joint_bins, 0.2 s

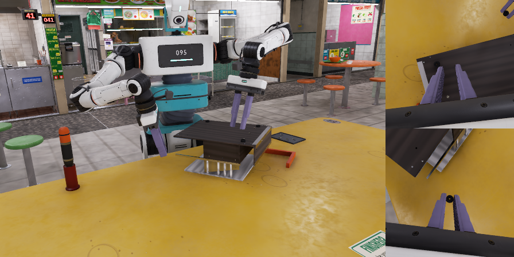R joints 57 37 -53 94 -102 98 -30, 472 -160 105, -8 26 -96, 97 -21 -14, 17. L joints 108 32 -111 88 -69 65 3, 532 103 191, 9 -25 -96, -74 -66 11, 27. Torso joints 349. Base. Camera 1507 -321 500, -93 25 -29, 27 96 -4

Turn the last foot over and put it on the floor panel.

127 133 149 115 166 129 98 24 122 165 133 166 127 91 112 54 130 128 128 128
